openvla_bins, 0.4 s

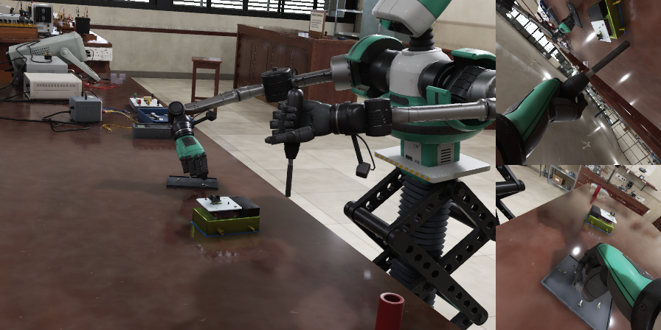R -132 46 1825, 17 96 22, 34 15 -93, 0, tips 17 41 106, 19 53 108, 7 44 68, -10 42 61, -21 40 54. L 31 -67 1236, -96 10 -26, 27 9 -96, 0, tips 35 -64 103, 20 -39 66, 5 -39 66, -9 -34 62, -22 -33 59. Base. Camera 540, 8 -96 -26

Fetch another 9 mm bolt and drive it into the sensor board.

123 126 127 126 173 117 0 128 128 128 128 128 128 128 128 128 128 128 128 128 128 128 128 128 128 128 128 128 0 128 128 128 128 128 128 128 128 129 128 128 128 128 128 128 128 128 128
